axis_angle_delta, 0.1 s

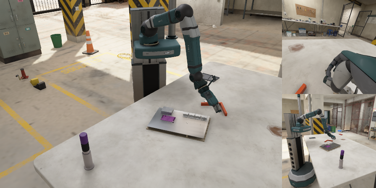R 545 344 65, 2 52 -86, 100 -4 0, 0, tips 18 38 106, 19 51 108, 7 44 68. Base. Camera 1661 -143 815, -88 4 -48, 6 100 -4

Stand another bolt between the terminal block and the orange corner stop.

position: -0.6 0.9 0.0; rotation: -0.01 0.00 1.00 1.0; thumb: 0.0 0.2 -0.1; index: 0.0 -0.2 -0.1; middle: 0.0 0.0 0.1
base: -1.7 0.1 -5.3
